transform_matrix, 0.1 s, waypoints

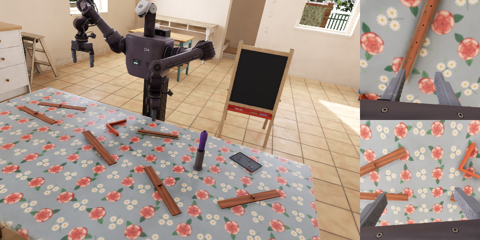R 446 -207 342, 0 0 -100, 0 100 0, 110. L 439 256 129, 0 0 -100, 83 56 0, 47. Base. Camera 1570 793 781, -84 -28 -46, -37 92 12
right matrix: -1.000 0.000 -0.002 0.446 0.000 1.000 0.000 -0.207 0.002 0.000 -1.000 0.342; gripper: 0.110
left matrix: -0.559 0.829 0.003 0.439 0.829 0.559 0.000 0.256 -0.001 0.002 -1.000 0.129; gripper: 0.047
base: 0.000 0.000 0.000

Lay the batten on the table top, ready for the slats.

left matrix: -0.366 0.931 0.000 0.408 0.931 0.366 -0.002 0.270 -0.002 0.000 -1.000 0.090; gripper: 0.050
base: 0.000 0.000 -0.001
